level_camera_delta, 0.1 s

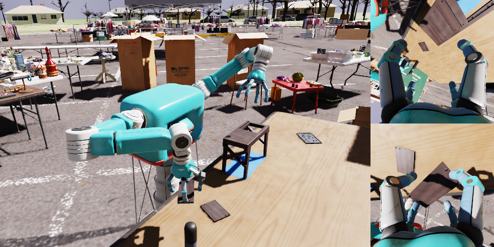R -10 553 747, 7 99 10, -100 7 6, 80, tips 0 -46 123, 50 0 123, 0 47 123, -50 0 123. L 296 343 1133, -28 88 -39, 52 47 71, 120, tips 0 67 123, 67 0 123, 0 -67 124, -67 0 123. Base. Camera 722, -1 38 93, 100 2 0

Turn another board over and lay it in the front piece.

R521472522506489494501t500499500i477500496m500500500r523500496 L488480476478500517501t500501500i500500500m500500500r500500500 B500500500
